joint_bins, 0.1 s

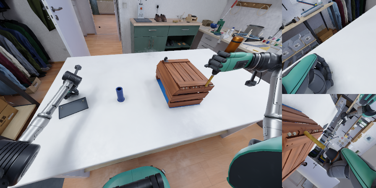R joints 17 42 40 97 109 -91 -143, 496 -432 1039, 95 26 -14, -28 95 -15, 0, tips 34 64 102, 20 39 66, 5 37 66, -10 34 62, -22 32 59. L joints 54 19 -33 65 -3 -90 99, 669 295 756, 22 -5 -97, -22 -98 0, 0, tips 18 -40 106, 20 -53 108, 6 -45 64, -10 -42 57, -22 -42 52. Torso joints 198. Base. Head -14 37. Camera 161 -20 1243, 65 -19 -74, -23 -97 4

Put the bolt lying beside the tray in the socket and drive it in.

128 128 129 129 128 128 129 0 128 128 128 128 128 128 128 128 128 128 128 128 128 128 128 128 129 129 130 128 126 127 0 128 128 128 128 128 128 128 128 128 128 128 128 128 128 128 128 128 128 128 128 128
